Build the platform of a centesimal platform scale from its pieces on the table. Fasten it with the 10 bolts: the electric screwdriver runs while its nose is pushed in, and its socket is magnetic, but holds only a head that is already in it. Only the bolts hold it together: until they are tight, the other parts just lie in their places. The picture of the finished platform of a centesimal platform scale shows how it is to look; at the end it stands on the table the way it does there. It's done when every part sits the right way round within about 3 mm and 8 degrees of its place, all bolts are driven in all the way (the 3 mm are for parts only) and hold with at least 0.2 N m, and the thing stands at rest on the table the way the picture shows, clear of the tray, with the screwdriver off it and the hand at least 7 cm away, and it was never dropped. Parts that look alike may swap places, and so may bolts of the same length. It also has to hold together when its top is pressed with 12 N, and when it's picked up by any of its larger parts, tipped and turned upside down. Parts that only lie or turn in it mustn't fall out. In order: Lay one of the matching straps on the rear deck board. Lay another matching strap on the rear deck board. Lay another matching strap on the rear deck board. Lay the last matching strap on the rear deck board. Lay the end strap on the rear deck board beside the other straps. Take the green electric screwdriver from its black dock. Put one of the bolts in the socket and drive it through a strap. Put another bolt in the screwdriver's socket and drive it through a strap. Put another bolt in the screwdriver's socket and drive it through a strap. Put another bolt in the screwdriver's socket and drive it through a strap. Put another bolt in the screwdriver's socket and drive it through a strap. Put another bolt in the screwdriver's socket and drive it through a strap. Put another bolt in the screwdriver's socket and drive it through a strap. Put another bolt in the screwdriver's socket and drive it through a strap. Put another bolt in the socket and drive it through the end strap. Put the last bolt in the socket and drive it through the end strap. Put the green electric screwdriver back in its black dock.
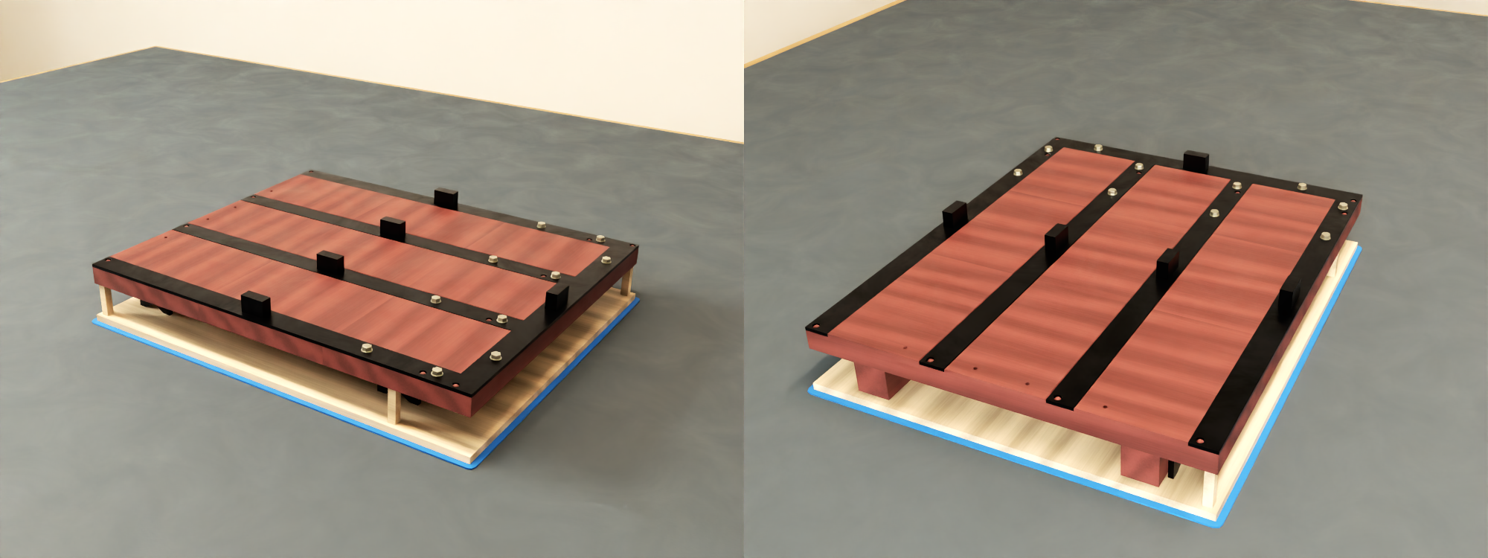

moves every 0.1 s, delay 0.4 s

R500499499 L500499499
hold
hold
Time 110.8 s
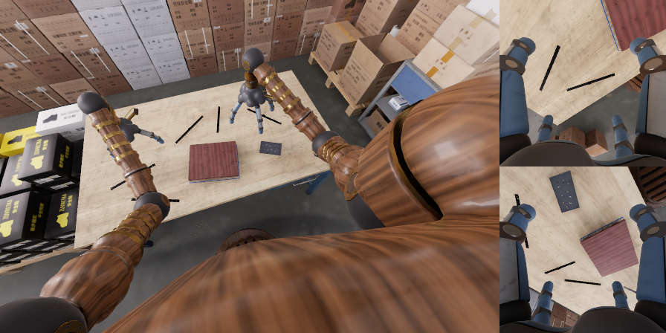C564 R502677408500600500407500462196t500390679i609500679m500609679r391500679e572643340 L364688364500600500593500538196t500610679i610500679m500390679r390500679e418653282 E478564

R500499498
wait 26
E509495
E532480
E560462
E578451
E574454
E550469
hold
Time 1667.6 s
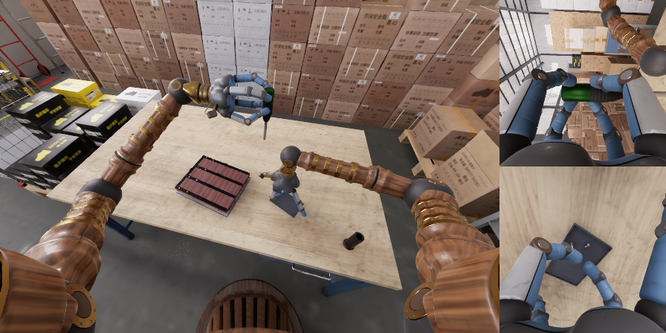C551 R539699367500600500578500562010t500485663i646500658m500514663r357500660e629616315 L513577380599501483487568428039t500530676i530502677m499472676r472498676e384623319 E500550

Lt497479489
Lt497479488
Lt497479488
Lt497479488
Lt497479488
Lt497479488
Lt497479489
Lt497479489
Lt497479488
Lt497479488
Lt497479488
Lt497479488
Lt497479488
Lt497479489
Lt497479489
Lt497479488
Lt497479488
Lt497479488
Lt497479488
Lt497479488
Lt497479489
Lt497479489
Lt497479488
Lt497479488
Lt497479488
Lt497479488
Lt497479488
Lt497479488
Lt497479489
Lt497479489
Lt497479488
Lt497479488
Lt497479488
Lt497479488
Lt497479488
Lt497479489
R499500499 Lt497479489
R498507501500502500500 Lt497479488
R497514503500504500500e493507502 Lt497479488
R497517503500505500500 Lt497479488
R497517502501504500500 Lt497479488
R497513501501502500500 Lt497479488
R499508500 Lt497479489
R500506499 Lt497479489
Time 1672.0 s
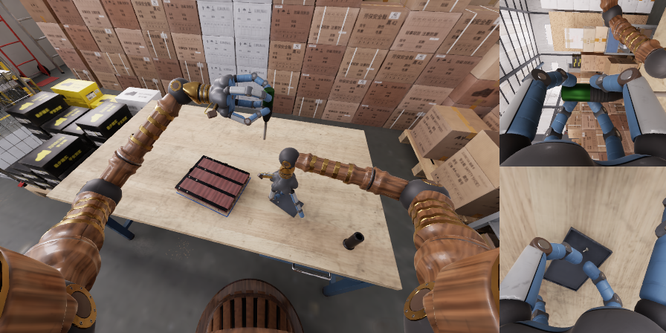C551 R538703369500600500580500559010t500485663i646500657m500514663r357500660e627617316 L513577380599501483487568428039t500530676i530502677m499472676r472498676e384623319 E500550

R500506499 Lt497479488
Re498499502 Lt497479488
R500503499m500501501 Lt497479488
Rt500499502 Lt497479488
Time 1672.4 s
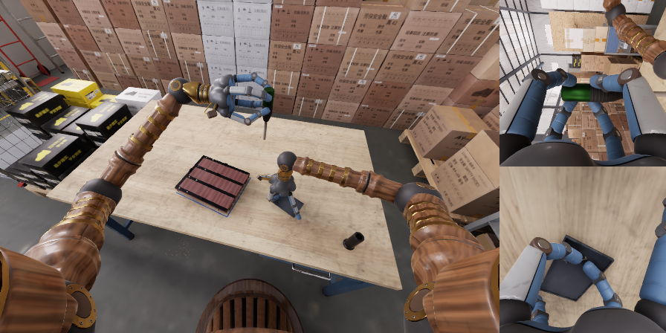C551 R538709369500600500582500557010t500485663i646500658m500514663r357500660e625621315 L513577380599501483487568428039t500530676i530502677m499472676r472498676e384623319 E500550

Rt500501502m500499502r497500497 Lt497479488
Rt500503502m500497502 Lt497479488
Rt500503501 Lt497479489
Rt500503501m500497501r497500497 Lt497479489
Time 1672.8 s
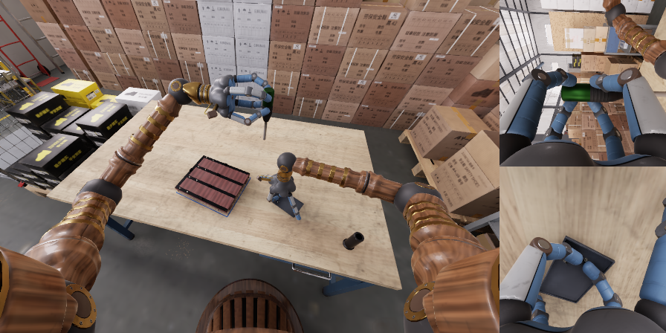C551 R537710370500600500582500557008t500486661i646500658m500514661r357500660e625621315 L513577380599501483487568428039t500530676i530502677m499472676r472498676e384623319 E500550

Rt500503501m500497501 Lt497479488
Rt500503502m500497502 Lt497479488
Rt500499501i499500501m500500501r497500497 Lt497479488
Rt500499500i495500504m500499499r499500499 Lt497479488
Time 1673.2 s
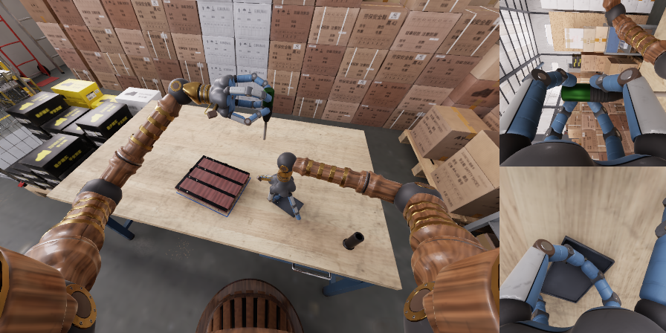C551 R537709370500600500582499557000t500490661i646500658m500510661r357500661e625621315 L513577380599501483487568428039t500530676i530502677m499472676r472498676e384623319 E500550

Ri493500506r501500500 Lt497479488
Ri492500506r501500500 Lt497479489
Ri494500505 Lt497479489
Ri495500503m500500501r498500499 Lt497479488
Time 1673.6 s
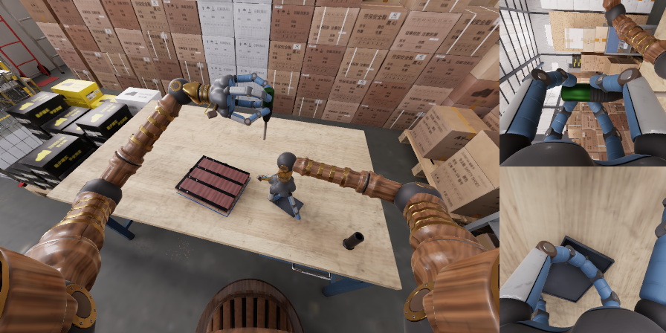C551 R538709370500600501582499557000t500492662i645500658m500508662r358500661e625621315 L513577380599501483487568428039t500530676i530502677m499472676r472498676e384623319 E500550

Ri497500503 Lt497479488
Ri497500502 Lt497479488
Lt497479488
R500501498i499500500r501500500 Lt497479488
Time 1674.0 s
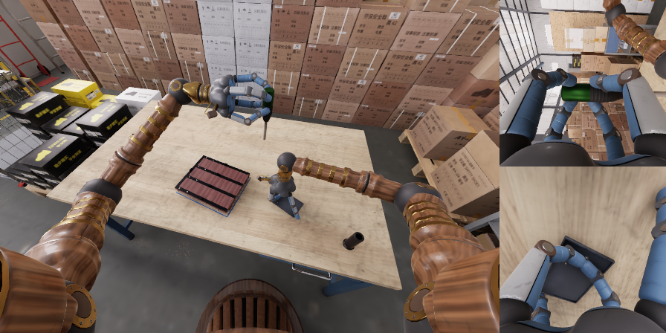C551 R538710370500600500582499557000t500492661i638500664m500508661r362500665e625621315 L513577380599501483487568428039t500530676i530502677m499472676r472498676e384623319 E500550

R500499498i497500502 Lt497479489
R499498498r502500502 Lt497479489
R499497498r504500503 Lt497479488
R500495498m500499499 Lt497479488
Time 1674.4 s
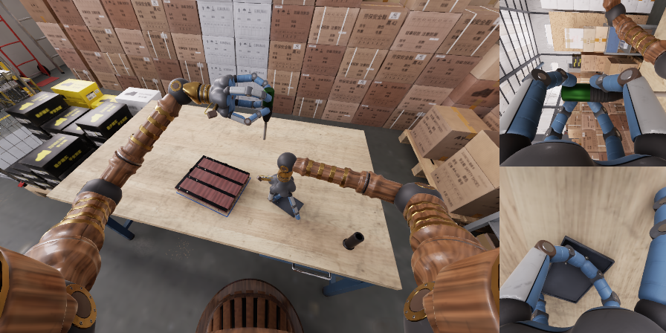C551 R537710370500600501582499557000t500492661i637500665m500508661r361500663e625621315 L513577380599501483487568428039t500530676i530502677m499472676r472498676e384623319 E500550

R500493499r499500499 Lt497479488
R500492499 Lt497479488
R500493499 Lt497479488
R500494499t500501500 Lt497479488
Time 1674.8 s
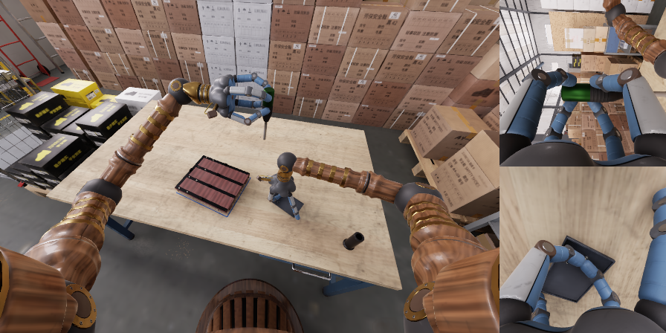C551 R537709369500600500582500557000t500492662i635500666m500508662r365500666e625621315 L513577380599501483487568428039t500530676i530502677m499472676r472498676e384623319 E500550

R500495499 Lt497479489
Lt497479489
Lt497479488
Lt497479488
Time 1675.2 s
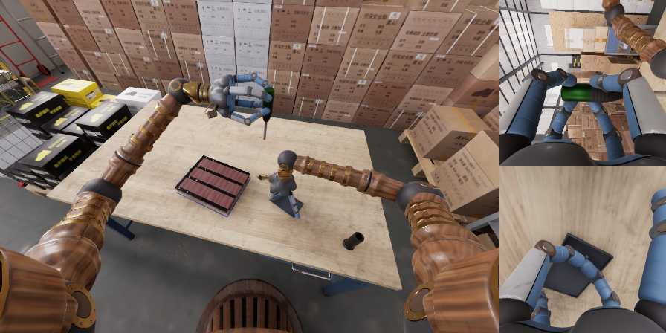C551 R537706369500600500582499557000t500492662i634500667m500508661r364500666e626620315 L513577380599501483487568428039t500530676i530502677m499472676r472498676e384623319 E500550

Lt497479488
Lt497479488
Lt497479488
Lt497479489
R500500499 Lt497479489
R500505499 Lt497479488
R500509499 Lt497479488
R500508499 Lt497479488
R500505500m500499500r498500498 Lt497479488
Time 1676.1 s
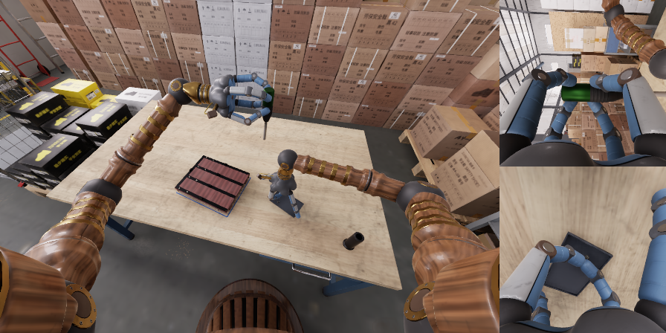C551 R537705369500600500582500557000t500492662i634500667m500508661r364500666e626619315 L513577380599501483487568428039t500530676i530502677m499472676r472498676e384623319 E500550

R500502500r499500499e498499503 Lt497479488
Rt500499500m500501500r499500500 Lt497479489
Rt500498500m500502500 Lt497479489
R500500499t500497500m500503500 Lt497479488
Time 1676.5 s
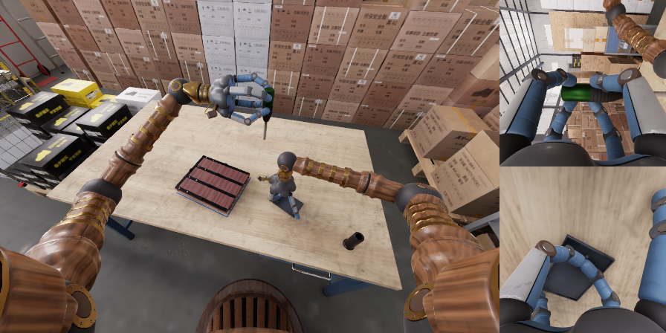C551 R537709369500600500582500557000t500492662i634500667m500508661r364500666e625621315 L513577380599501483487568428039t500530676i530502677m499472676r472498676e384623319 E500550

Rt500497500m500503500r500500501 Lt497479488
Rt500496500m500504500r503500502 Lt497479488
Rr501500501 Lt497479488
Rr499500499 Lt497479488
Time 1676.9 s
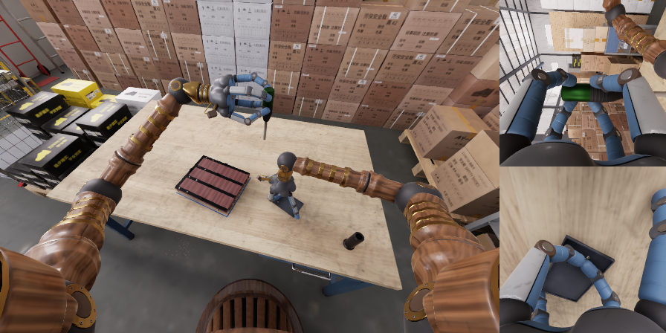C551 R537709369500600500582499557000t500490662i634500667m500509662r364500666e625620315 L513577380599501483487568428039t500530676i530502677m499472676r472498676e384623319 E500550

Lt497479489
Lt497479489
R499500500 Lt497479488
R498500501r497500498 Lt497479488
R498502501 Lt497479488
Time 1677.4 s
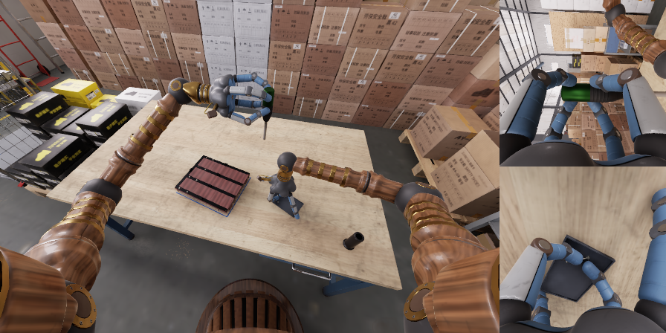C551 R538709369500600500582499557007t500486662i634500667m500513662r365500667e625620315 L513577380599501483487568428039t500530676i530502677m499472676r472498676e384623319 E500550

R499504500 Lt497479488
Rr499500499 Lt497479488
Lt497479489
Lt497479489
Rt500501501i512500490m500499501r491500492 Lt497479488
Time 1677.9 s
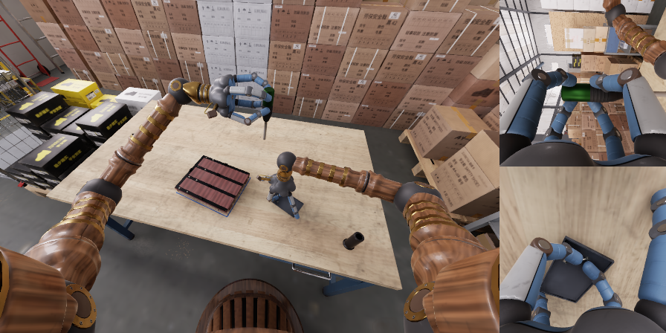C551 R537709370500600501582500557007t500487662i634500667m500513662r363500665e625621315 L513577380599501483487568428039t500530676i530502677m499472676r472498676e384623319 E500550

Rt500503501m500497501 Lt497479488
Rt500503501 Lt497479488
Rt500503502m500497502 Lt497479488
R500502499t500503502m500497502 Lt497479488
Rt500503502m500497502 Lt497479489
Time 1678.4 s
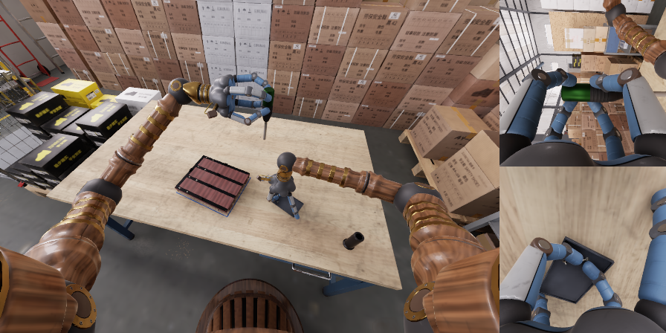C551 R537709370500600501582500557007t500487661i635500666m500513661r363500665e625621315 L513577380599501483487568428039t500530676i530502677m499472676r472498676e384623319 E500550

Rt500501500i500500501m500499499r497500497 Lt497479489
Rt500500499i498500502r499500499 Lt497479488
Ri495500504m500499498r501500500 Lt497479488
Rt500499500i493500506r501500500 Lt497479488
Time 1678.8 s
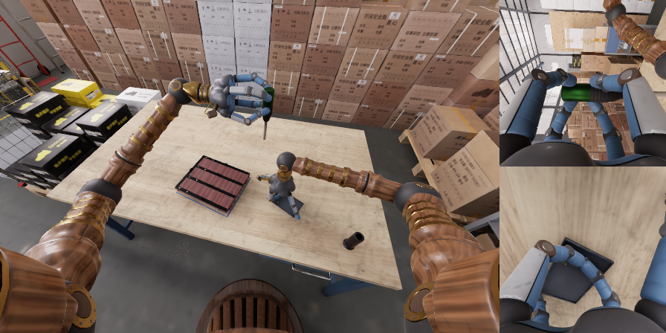C551 R537709370500600500582500557000t500493662i645500657m500508662r358500661e624621316 L513577380599501483487568428039t500530676i530502677m499472676r472498676e384623319 E500550

Ri494500505m500499500 Lt497479488
Ri495500504r498500499 Lt497479488
Ri495500504 Lt497479488
Ri496500503 Lt497479489
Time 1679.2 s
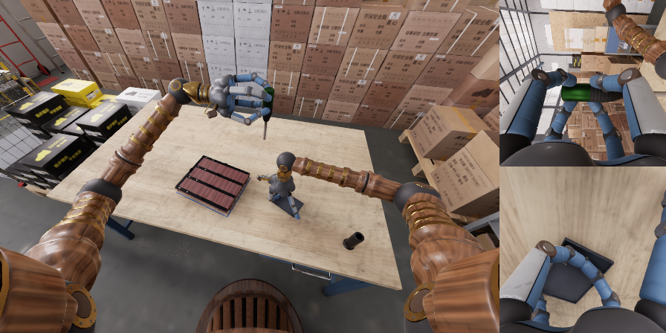C551 R537709370500600500582500557000t500493661i643500660m500508661r360500663e624621316 L513577380599501483487568428039t500530676i530502677m499472676r472498676e384623319 E500550

Lt497479489
R500501499r501500500 Lt497479488
R500499499r501500501 Lt497479488
R500498499r503500502 Lt497479488
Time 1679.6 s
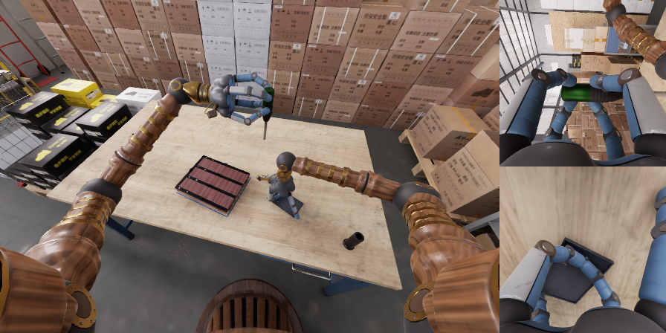C551 R537709370500600500582500557000t500492661i638500664m500508661r361500664e624621316 L513577380599501483487568428039t500530676i530502677m499472676r472498676e384623319 E500550

R500496499r504500503 Lt497479488
R500494499r501500501 Lt497479488
R500493499r502500501 Lt497479489
R500493499r501500500 Lt497479489
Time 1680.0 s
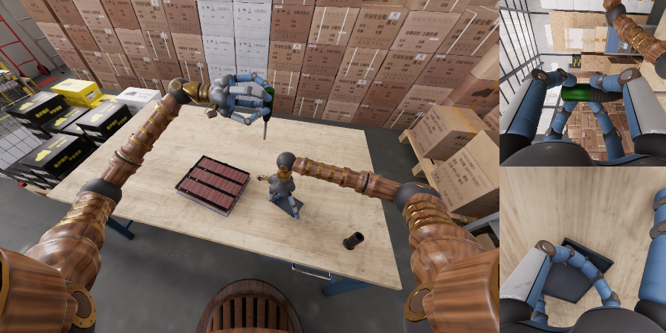C551 R537709370500600501582500557000t500492661i637500665m500508661r361500664e624621315 L513577380599501483487568428039t500530676i530502677m499472676r472498676e384623319 E500550

R500493499r499500499 Lt497479488
R500494499r501500500 Lt497479488
R500496499 Lt497479488
Lt497479488
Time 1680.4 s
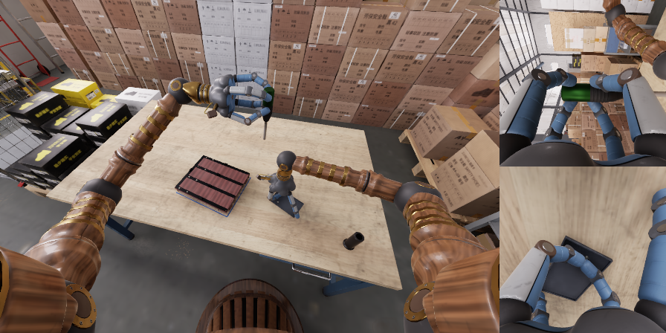C551 R537707370500600501582500557000t500492661i635500666m500508661r363500665e625620316 L513577380599501483487568428039t500530676i530502677m499472676r472498676e384623319 E500550

Lt497479488
Lt497479489
Lt497479489
R500499499 Lt497479488
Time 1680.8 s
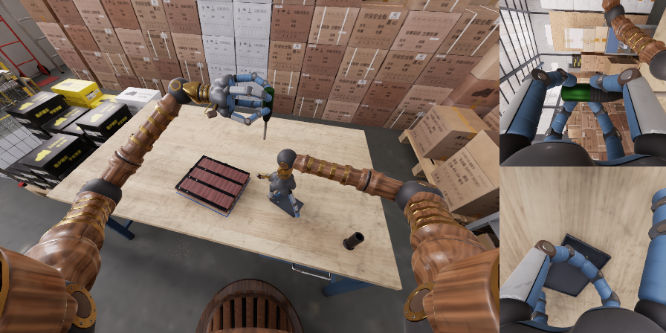C551 R537705370500600500582500557000t500492661i635500666m500508661r366500667e625619316 L513577380599501483487568428039t500530676i530502677m499472676r472498676e384623319 E500550

Lt497479488
Lt497479488
Lt497479488
Lt497479488
Lt497479489
Lt497479489
Lt497479488
Lt497479488
Lt497479488
Lt497479488
Lt497479488
Lt497479489
Lt497479489
R500503499 Lt497479488
R500508499e497501502 Lt497479488
R500508499 Lt497479488
R501505499 Lt497479488
R501503499t500499500i502500499m500501500r497500499 Lt497479488
Rt500496501i507500495m500504501r494500496 Lt497479489
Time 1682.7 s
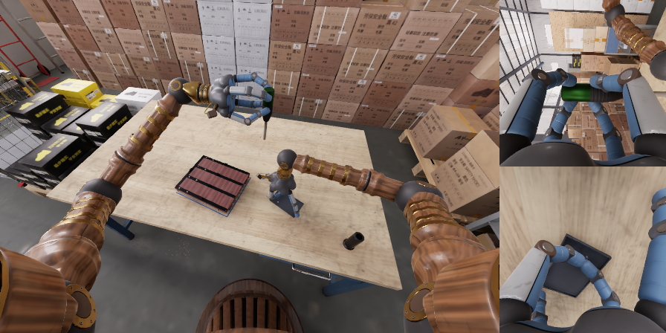C551 R537706370500600500582500557000t500492661i635500666m500508661r366500667e625620316 L513577380599501483487568428039t500530676i530502677m499472676r472498676e384623319 E500550

Rt500494501i510500492m500507501r490500492 Lt497479489
Rt500495501i508500493 Lt497479488
Rm500504501 Lt497479488
Lt497479488
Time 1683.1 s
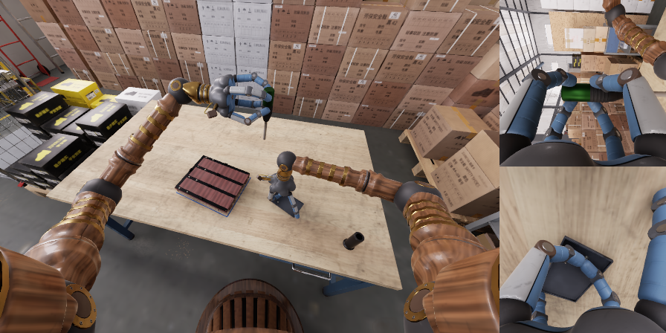C551 R537709370500600500582500557000t500491662i636500666m500508661r363500665e625620316 L513577380599501483487568428039t500530676i530502677m499472676r472498676e384623319 E500550

Lt497479488
R499498499 Lt497479488
R499496499 Lt497479488
R500493500 Lt497479489
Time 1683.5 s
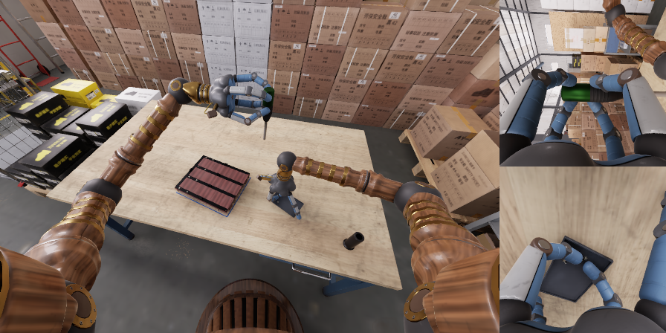C551 R537709370500600500582500557010t500486663i645500658m500514663r355500658e625620316 L513577380599501483487568428039t500530676i530502677m499472676r472498676e384623319 E500550

Lt497479489
R500498499 Lt497479488
Lt497479488
Lt497479488
Lt497479488
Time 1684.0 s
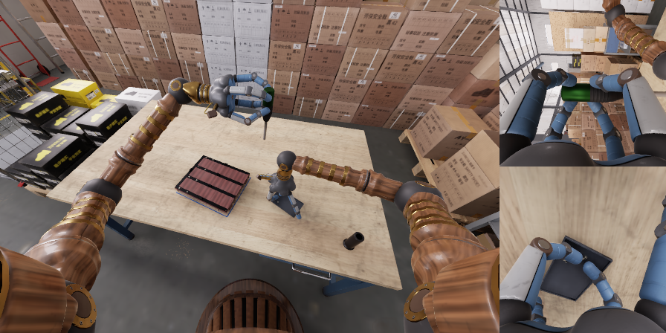C551 R537707370500600500582500557010t500486663i646500658m500515663r355500658e625620316 L513577380599501483487568428039t500530676i530502677m499472676r472498676e384623319 E500550

Lt497479488
Lt497479489
R501496498 Lt497479489
R502490496 Lt497479488
R503486495 Lt497479488
R503485494 Lt497479488
R503486494 Lt497479488
R503489495e504494501 Lt497479488
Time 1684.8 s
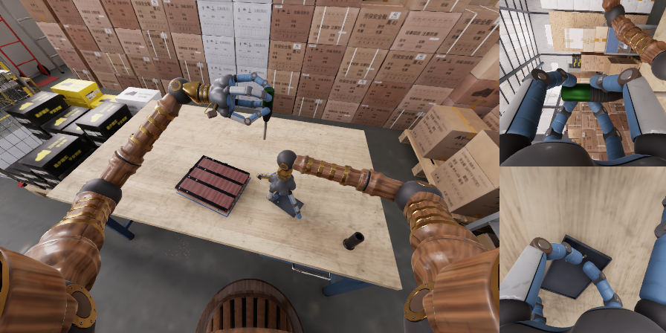C551 R537706369500600500582500557010t500486663i646500658m500515663r355500658e626619315 L513577380599501483487568428039t500530676i530502677m499472676r472498676e384623319 E500550

R502493497 Lt497479489
Lt497479489
Lt497479488
Lt497479488
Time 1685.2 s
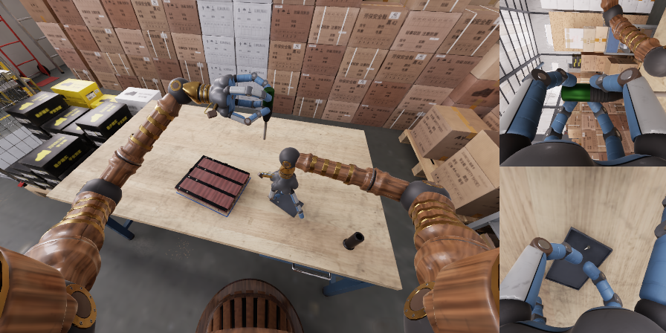C551 R538700368500600501582499557010t500486663i646500658m500515663r355500658e628618315 L513577380599501483487568428039t500530676i530502677m499472676r472498676e384623319 E500550

Lt497479488
Lt497479488
Lt497479488
Lt497479489
Lt497479489
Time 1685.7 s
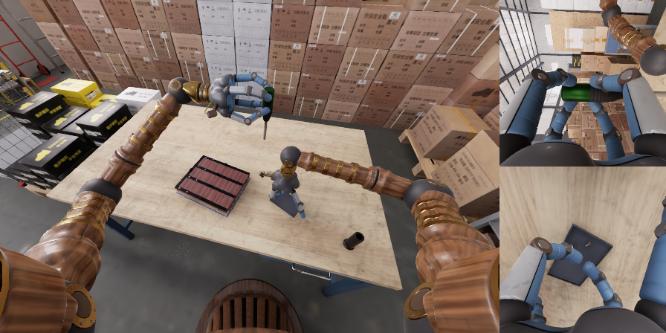C551 R539699367500600500582500557010t500486663i646500658m500515663r355500658e629616315 L513577380599501483487568428039t500530676i530502677m499472676r472498676e384623319 E500550

Lt497479488
Lt497479488
R500499498 Lt497479488
Lt497479488
Lt497479488
Lt497479489
Lt497479489
Lt497479488
Lt497479488
Lt497479488
Lt497479488
Lt497479488
Lt497479489
Lt497479489
Lt497479488
Lt497479488
Lt497479488
Lt497479488
Lt497479488
Lt497479489
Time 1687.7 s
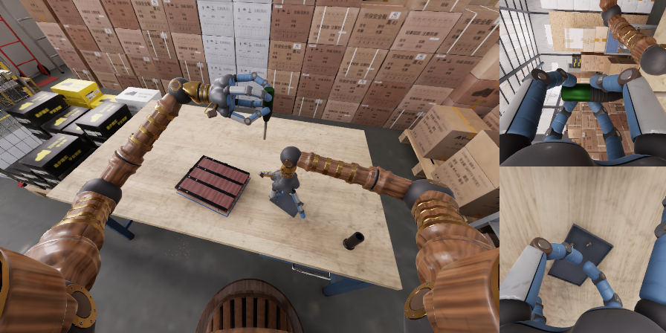C551 R539699367500600500582500557010t500486663i646500658m500515663r355500658e629616315 L513577380599501483487568428039t500530676i530502677m499472676r472498676e384623319 E500550

Lt497479489
Lt497479488
Lt497479488
Lt497479488
Lt497479488
Lt497479488
Lt497479489
Lt497479489
Lt497479488
Lt497479488
Lt497479488
Lt497479488
Lt497479488
Lt497479489
Lt497479489
Lt497479488
Lt497479488
Lt497479488
Lt497479488
Lt497479488
R499500500 Lt497479489
R498506502 Lt497479489
R496513504500499500500 Lt497479488
R495517505 Lt497479488
R496516505 Lt497479488
R498513503e494503503 Lt497479488
R499509500 Lt497479488
R501507499 Lt497479489
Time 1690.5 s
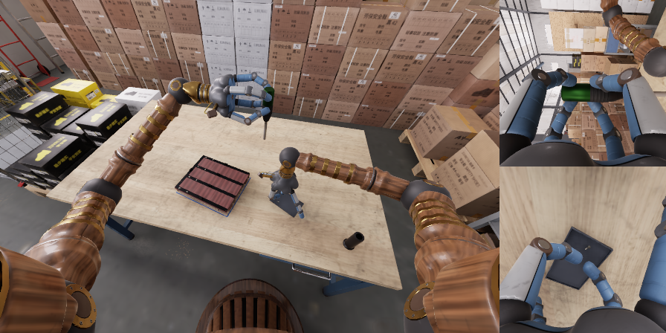C551 R538703368500600500582500558010t500486663i646500658m500515663r355500658e626619316 L513577380599501483487568428039t500530676i530502677m499472676r472498676e384623319 E500550

R501506499 Lt497479489
Lt497479488
R500503499 Lt497479488
Rt500499502 Lt497479488
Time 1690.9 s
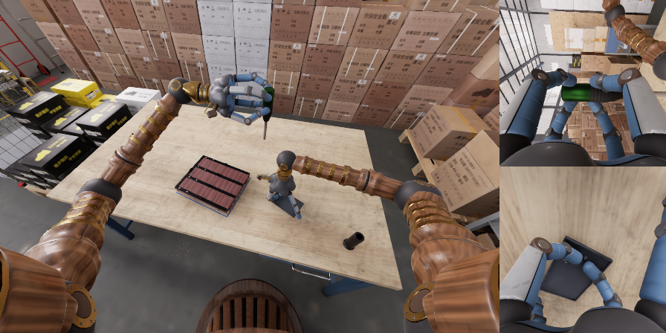C551 R537708370501600500582500558010t500486663i646500658m500515663r355500658e625620316 L513577380599501483487568428039t500530676i530502677m499472676r472498676e384623319 E500550

Rt500500502m500500502 Lt497479488
Rt500503502m500497502 Lt497479488
Rt500503501m500497501 Lt497479489
Rt500504501m500496501 Lt497479489
Rt500503501m500497501 Lt497479488
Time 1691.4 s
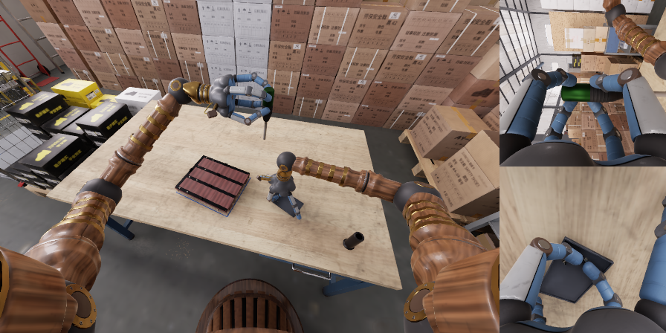C551 R537709370500600500582500558008t500486661i646500658m500514661r355500658e625620316 L513577380599501483487568428039t500530676i530502677m499472676r472498676e384623319 E500550

Rt500503502m500497502 Lt497479488
Rt500499501m500501501 Lt497479488
Rt500499500i496500503m500499499r503500503 Lt497479488
Ri493500505r506500505 Lt497479488
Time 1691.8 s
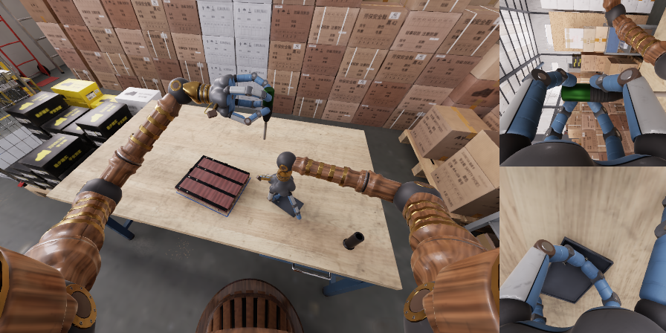C551 R537709370500600500582500558000t500492661i646500658m500509661r355500658e624620316 L513577380599501483487568428039t500530676i530502677m499472676r472498676e384623319 E500550

Ri493500506r507500506 Lt497479488
Ri495500504m500500501r507500505 Lt497479489
Ri496500503r505500504 Lt497479489
Ri496500503r504500503 Lt497479488
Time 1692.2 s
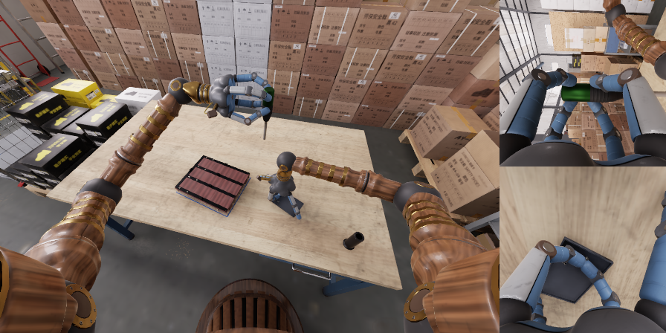C551 R537709370500600500582499558000t500492661i643500660m500508661r356500659e624620316 L513577380599501483487568428039t500530676i530502677m499472676r472498676e384623319 E500550

Lt497479488
Lt497479488
R500501498i497500502 Lt497479488
R500500498r503500502 Lt497479488
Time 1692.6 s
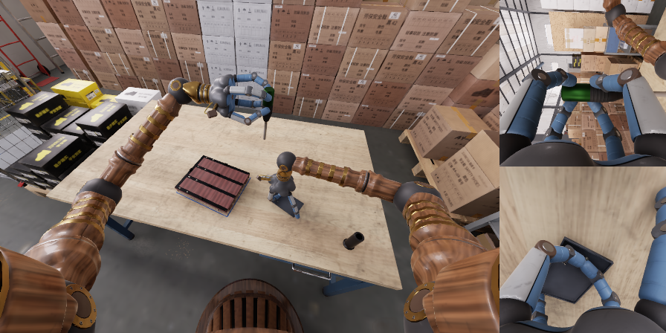C551 R537709370500600500582499558000t500492661i637500665m500508661r363500665e624620316 L513577380599501483487568428039t500530676i530502677m499472676r472498676e384623319 E500550

R500498499 Lt497479489
R500497499 Lt497479489
R499495499m500499499 Lt497479488
R499493498 Lt497479488
R499492498t500501500 Lt497479488
R500492499t500501500 Lt497479488
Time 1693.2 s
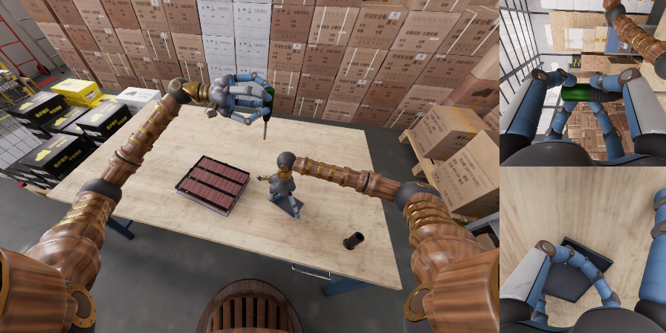C551 R537709370500600500582500558000t500492662i636500665m500508662r364500666e625620316 L513577380599501483487568428039t500530676i530502677m499472676r472498676e384623319 E500550

R501494499 Lt497479488
R500496499 Lt497479489
R500497499 Lt497479489
Lt497479488
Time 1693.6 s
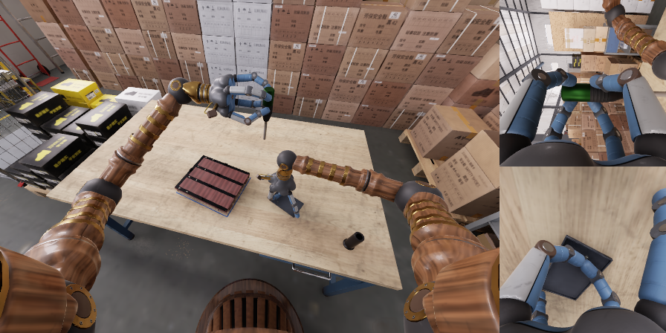C551 R537706370500600500582500558000t500492662i635500666m500508661r365500666e625619316 L513577380599501483487568428039t500530676i530502677m499472676r472498676e384623319 E500550

Lt497479488
Lt497479488
Lt497479488
Lt497479488
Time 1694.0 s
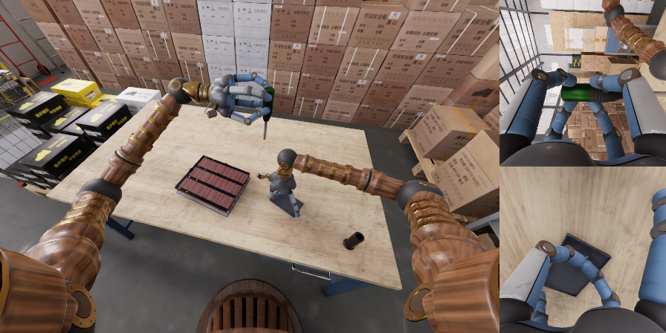C551 R537705370500600500582500558000t500492662i635500666m500508661r365500666e625619316 L513577380599501483487568428039t500530676i530502677m499472676r472498676e384623319 E500550

Rm500499500 Lt497479489
Lt497479489
Lt497479488
Lt497479488
Lt497479488
Lt497479488
Lt497479488
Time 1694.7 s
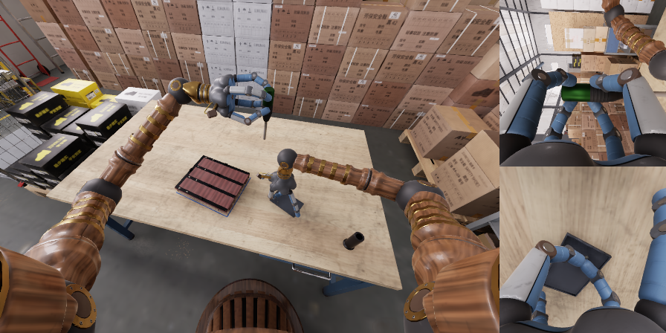C551 R537705370500600500582500558000t500492662i635500666m500508662r365500666e625619316 L513577380599501483487568428039t500530676i530502677m499472676r472498676e384623319 E500550

Lt497479489
Lt497479489
Lt497479488
Lt497479488
Lt497479488
Lt497479488
Lt497479488
Lt497479489
Lt497479489
Lt497479488
Lt497479488
Lt497479488
Lt497479488
Lt497479488
Lt497479489
Lt497479489
Lt497479488
Lt497479488
Lt497479488
Lt497479488
Lt497479488
Lt497479489
Lt497479489
Lt497479488
Lt497479488
Lt497479488
Lt497479488
Lt497479488
Lt497479489
Lt497479489
Lt497479488
Lt497479488
R500504499 Lt497479488
R500509500 Lt497479488
R500509500e497501502 Lt497479488
R500506499 Lt497479489
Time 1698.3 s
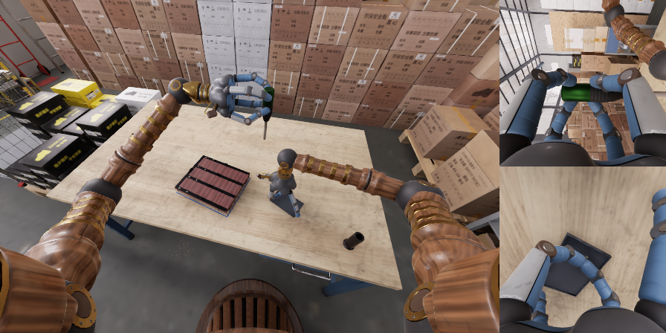C551 R537705370500600500582500558000t500492662i635500666m500508662r365500666e625619316 L513577380599501483487568428039t500530676i530502677m499472676r472498676e384623319 E500550

Rt500499500i502500499m500500499r498500499 Lt497479489
Rt500496500i507500495m500504500r495500496 Lt497479488
Rt500494501i510500492m500506501r490500492 Lt497479488
R500500499t500494501i509500493m500506502 Lt497479488
